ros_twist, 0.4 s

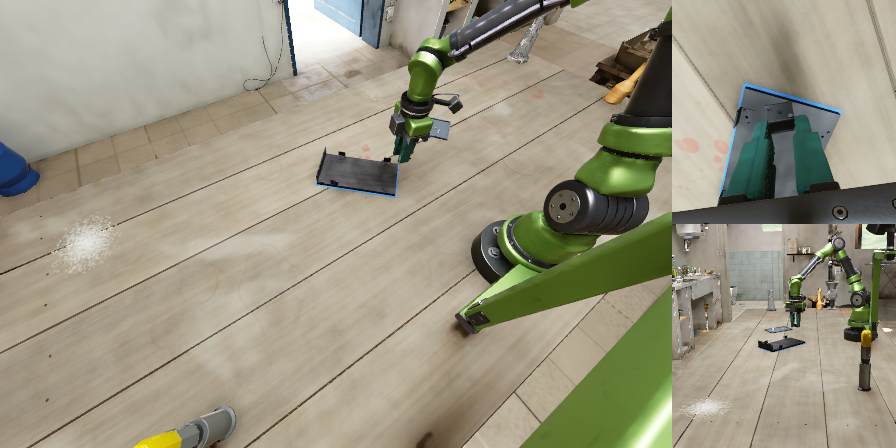R 346 57 90, 0 -1 -100, -96 30 0, 20. Camera 37 463 531, 43 -28 -85, -55 -84 0

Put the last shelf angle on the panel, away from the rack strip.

twist: {linear: {x: -0.040, y: 0.086, z: -0.012}, angular: {x: -0.01, y: 0.00, z: 1.07}}
gripper: {position: 0.012}
